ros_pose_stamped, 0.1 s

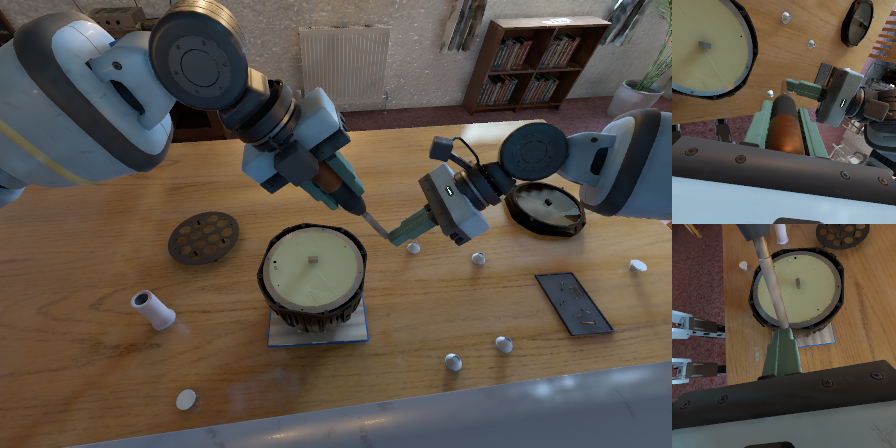R 428 -144 256, -1 71 -70, 100 0 -1, 0. L 430 -52 362, 2 -57 -82, 0 -82 57, 30. Base. Camera 154 -10 618, 65 -8 -75, -12 -99 0
right_pose: {position: {x: 0.4279, y: -0.1437, z: 0.2562}, orientation: {x: -0.653, y: -0.652, z: -0.269, w: 0.275}}
right_gripper: {position: 0.0000}
left_pose: {position: {x: 0.4297, y: -0.0524, z: 0.3616}, orientation: {x: 0.954, y: 0.004, z: 0.007, w: 0.299}}
left_gripper: {position: 0.0303}
base: {forward: 0.0000, left: 0.0000, turn_left: 0.000}

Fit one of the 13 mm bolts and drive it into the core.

right_pose: {position: {x: 0.4286, y: -0.1439, z: 0.2552}, orientation: {x: -0.652, y: -0.651, z: -0.271, w: 0.277}}
left_pose: {position: {x: 0.4292, y: -0.0531, z: 0.3616}, orientation: {x: 0.954, y: 0.003, z: 0.005, w: 0.301}}
left_gripper: {position: 0.0000}
